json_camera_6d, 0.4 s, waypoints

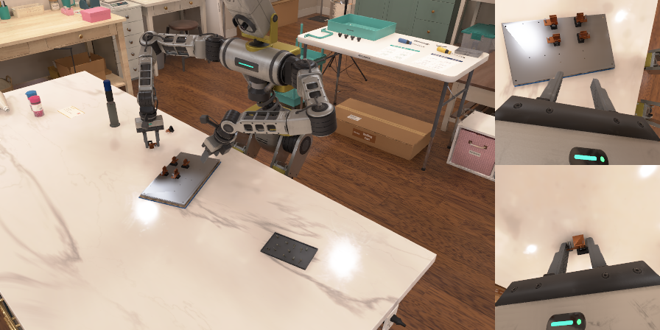R -405 -89 1812, 0 84 54, -96 15 -22, 35. L -135 -33 1524, -40 51 76, 67 -40 62, 53. Base. Camera 1683, 0 -84 -54
{"right": {"position": [-0.405, -0.089, 1.812], "rotation": [0.265, 0.522, -0.810, -0.964, 0.145, -0.222], "gripper": 0.035}, "left": {"position": [-0.135, -0.033, 1.524], "rotation": [-0.623, -0.762, 0.175, 0.670, -0.404, 0.623], "gripper": 0.053}, "base": [0.000, 0.000, 0.000]}

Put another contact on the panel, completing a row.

{"right": {"position": [-0.400, -0.109, 1.794], "rotation": [0.290, 0.493, -0.820, -0.957, 0.167, -0.238], "gripper": 0.029}, "left": {"position": [-0.147, -0.050, 1.530], "rotation": [-0.392, -0.838, 0.380, 0.799, -0.105, 0.592], "gripper": 0.026}, "base": [0.000, 0.000, 0.000]}
